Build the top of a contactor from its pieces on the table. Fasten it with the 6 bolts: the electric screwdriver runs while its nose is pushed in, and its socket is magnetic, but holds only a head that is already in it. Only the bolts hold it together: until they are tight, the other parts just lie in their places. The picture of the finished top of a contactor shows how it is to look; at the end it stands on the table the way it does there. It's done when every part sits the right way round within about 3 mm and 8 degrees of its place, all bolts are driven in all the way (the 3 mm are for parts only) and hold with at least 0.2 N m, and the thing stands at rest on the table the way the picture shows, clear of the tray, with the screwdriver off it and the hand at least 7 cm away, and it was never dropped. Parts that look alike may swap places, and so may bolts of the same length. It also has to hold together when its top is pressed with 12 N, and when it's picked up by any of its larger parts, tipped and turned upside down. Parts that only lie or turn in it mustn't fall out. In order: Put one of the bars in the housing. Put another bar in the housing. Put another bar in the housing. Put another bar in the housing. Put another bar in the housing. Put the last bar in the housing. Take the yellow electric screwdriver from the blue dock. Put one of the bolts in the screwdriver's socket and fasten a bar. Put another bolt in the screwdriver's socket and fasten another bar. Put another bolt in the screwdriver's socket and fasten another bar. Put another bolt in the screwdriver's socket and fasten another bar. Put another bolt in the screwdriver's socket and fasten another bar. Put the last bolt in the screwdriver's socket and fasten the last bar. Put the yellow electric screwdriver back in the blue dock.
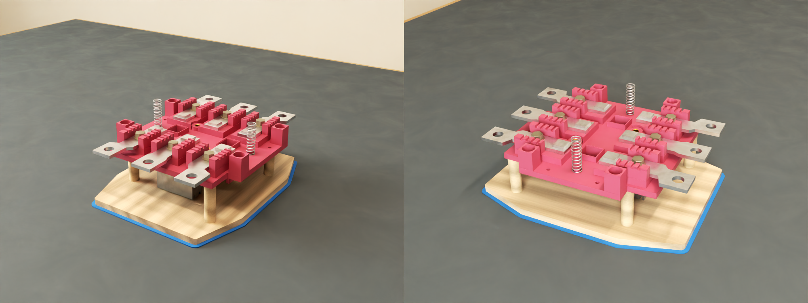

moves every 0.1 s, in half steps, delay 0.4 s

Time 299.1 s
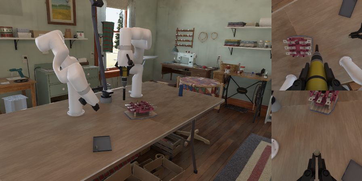C515 R442607540534581548574509433005e361506582 L481559572499600504409501459036e505510672

R589514542513494463500
R583514534511496470500
R570512532507498478500
R554508532502500487500
R536504527499500493500
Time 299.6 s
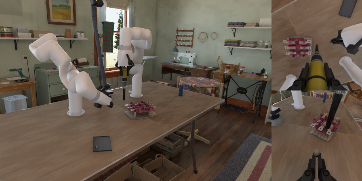C515 R463609558551556565582490444005e358512565 L481559572499600504409501459036e505510672

R520502517
R509500511
R503498503
hold
R500500497
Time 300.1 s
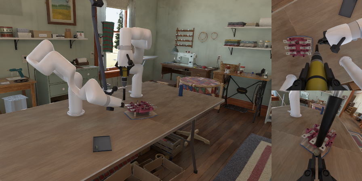C515 R479611567558542570581479446005e362523546 L481559573499600504409501459036e505510672

hold
hold
hold
hold
hold
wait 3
